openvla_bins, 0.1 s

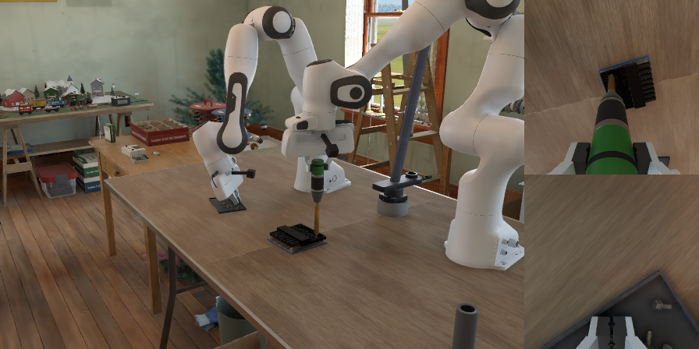R -90 88 1804, 42 89 17, -24 29 -93, 3. L 153 -22 1424, 1 96 28, -96 9 -27, 35. Camera 635, -2 -96 -30

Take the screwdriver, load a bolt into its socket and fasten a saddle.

128 128 128 128 128 128 0 128 129 128 128 128 128 0
